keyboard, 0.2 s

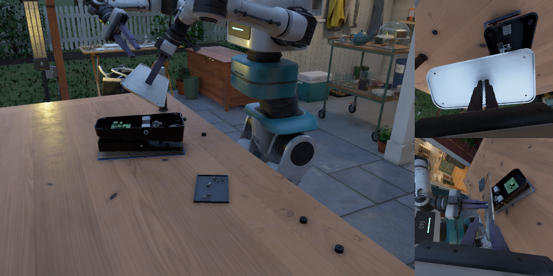R -282 203 1366, 59 62 -52, -59 77 24, 30. L -211 294 1263, -53 85 8, -2 8 -100, 7. Base. Camera 1282, 0 38 92, 100 0 0

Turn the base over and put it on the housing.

L> a1 f7 s14 i3 q10 l4 x7
